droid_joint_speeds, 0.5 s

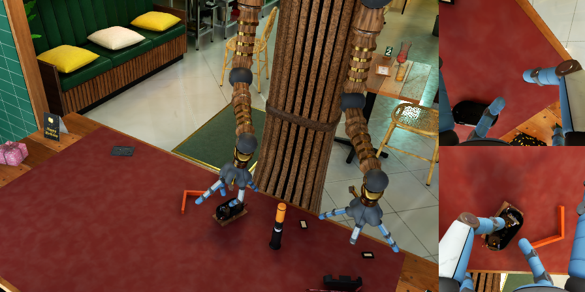R joints 7 7 -41 81 -8 -85 152, 552 -51 130, 12 -16 -98, -49 -87 8, 43, tips 0 -31 179, 146 0 158, 0 32 178, -144 0 160. L joints 9 -5 21 88 2 -84 -31, 432 460 101, 0 0 -100, -100 3 0, 53, tips 0 41 172, 145 0 158, 0 -31 163, -146 0 157. Torso joints 702. Base. Camera 1633 504 1267, -71 -40 -58, -51 86 4

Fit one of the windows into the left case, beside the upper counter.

[0.00, 0.00, 0.00, 0.00, 0.00, 0.00, 0.00, 0.78, 0.000, 0.000, 0.000, 0.000, 0.000, 0.000, 0.000, 0.000, 0.000, 0.000, 0.000, 0.000, 0.13, 0.09, 0.10, -0.22, -0.04, 0.15, 0.57, 0.95, 0.000, -0.036, -0.016, -0.017, 0.000, 0.013, 0.000, 0.054, -0.031, 0.017, 0.000, 0.012, 0.000, 0.000, 0.000, 0.000]
